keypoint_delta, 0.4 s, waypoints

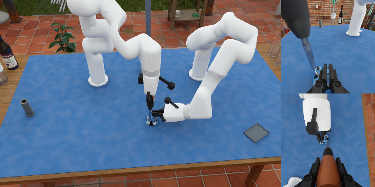R 48 814 794, 1 100 0, -22 0 -98, 38. L 87 983 826, -93 31 21, 22 0 98, 5. Camera 1045, 0 71 70, 100 0 0

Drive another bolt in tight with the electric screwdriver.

R491499500497500489502500508 L507498502502500503500500495
